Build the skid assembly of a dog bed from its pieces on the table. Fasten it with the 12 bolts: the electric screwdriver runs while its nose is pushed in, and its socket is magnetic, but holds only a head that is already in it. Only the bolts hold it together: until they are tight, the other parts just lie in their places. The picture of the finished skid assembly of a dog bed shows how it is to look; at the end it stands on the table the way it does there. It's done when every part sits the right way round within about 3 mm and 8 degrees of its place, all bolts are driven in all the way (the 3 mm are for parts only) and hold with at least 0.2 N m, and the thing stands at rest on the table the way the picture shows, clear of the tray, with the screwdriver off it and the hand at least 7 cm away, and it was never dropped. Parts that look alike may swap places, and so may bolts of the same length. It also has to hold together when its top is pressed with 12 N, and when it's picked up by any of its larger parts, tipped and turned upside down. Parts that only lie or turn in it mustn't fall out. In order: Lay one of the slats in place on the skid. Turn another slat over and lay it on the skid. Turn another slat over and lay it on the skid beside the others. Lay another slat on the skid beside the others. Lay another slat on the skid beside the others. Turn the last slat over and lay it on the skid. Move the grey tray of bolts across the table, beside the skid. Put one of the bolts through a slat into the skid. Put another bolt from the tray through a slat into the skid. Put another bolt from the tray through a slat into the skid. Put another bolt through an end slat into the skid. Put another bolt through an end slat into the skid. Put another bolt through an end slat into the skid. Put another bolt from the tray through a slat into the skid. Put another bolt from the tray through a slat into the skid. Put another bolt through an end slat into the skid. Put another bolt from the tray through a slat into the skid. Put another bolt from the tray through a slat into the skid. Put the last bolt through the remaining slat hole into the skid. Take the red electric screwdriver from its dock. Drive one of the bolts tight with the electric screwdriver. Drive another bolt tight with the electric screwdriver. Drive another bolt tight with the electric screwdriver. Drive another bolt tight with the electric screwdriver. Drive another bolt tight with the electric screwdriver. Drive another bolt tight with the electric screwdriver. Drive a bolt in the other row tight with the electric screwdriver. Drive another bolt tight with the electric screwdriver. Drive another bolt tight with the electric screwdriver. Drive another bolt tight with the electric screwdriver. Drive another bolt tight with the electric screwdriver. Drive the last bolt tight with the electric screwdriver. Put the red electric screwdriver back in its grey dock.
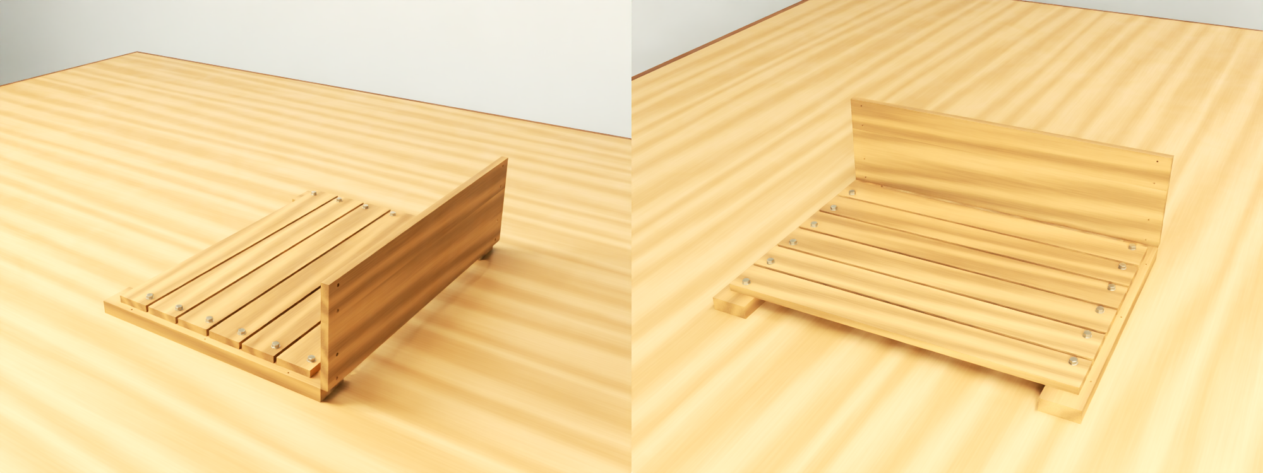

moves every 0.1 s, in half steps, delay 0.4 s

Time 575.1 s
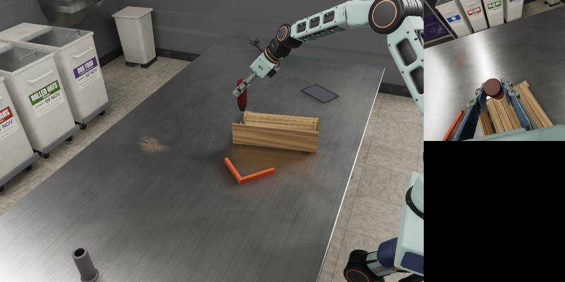C536 R518663556445578528546501589036e606574472

R544508525483500526500
R542510525483500526500
R541514522483500526500
R537514521486500523500
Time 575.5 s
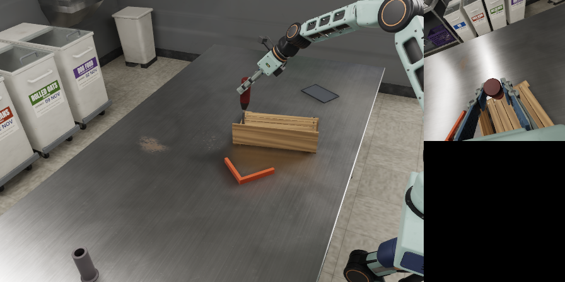C536 R525662559434572522545514588036e618578478

R528506516488500517500
R520500509492500510500
R509496503
hold
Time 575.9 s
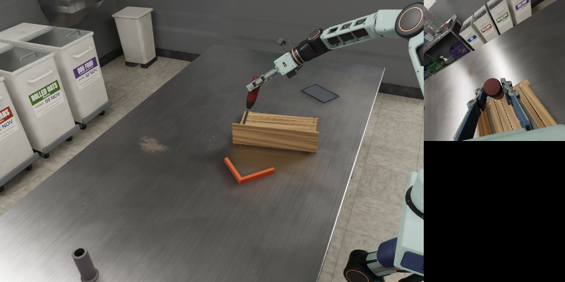C536 R534665564421559514540533585036e633589486

hold
hold
R502498501
hold
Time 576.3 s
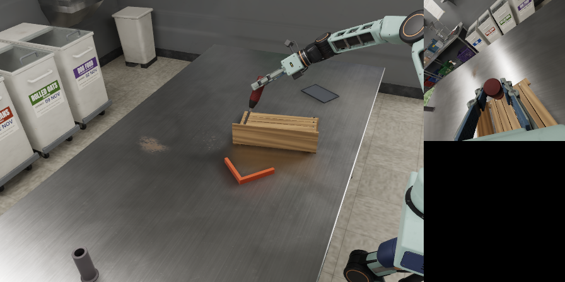C536 R536665566418556512538538584036e635592488

hold
hold
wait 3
R500498500499500502500
hold
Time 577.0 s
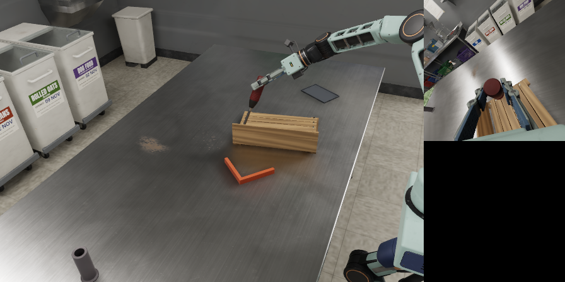C536 R536665566418556512539538584036e635592488

hold
R501496498
R501490498
R498484499501500498500
R482480496506500487500
R465476492510500476500
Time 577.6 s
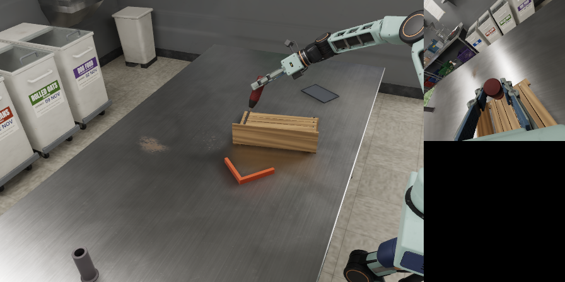C536 R536665566418556512538538584036e635593488

R453476489514502471500
R454476491516502470500
R455482489518500472500
R457484490517500474500
